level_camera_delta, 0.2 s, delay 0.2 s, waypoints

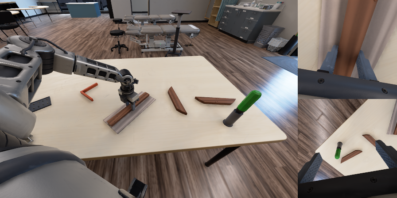R 244 -25 189, 0 100 0, -91 0 42, 110. L -110 485 417, -1 100 0, 77 0 -64, 37. Base. Head 25 45. Camera 505, 0 71 71, 100 0 0

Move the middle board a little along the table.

R500500500500501500500 L500500500500499500521 B500500500 E500500
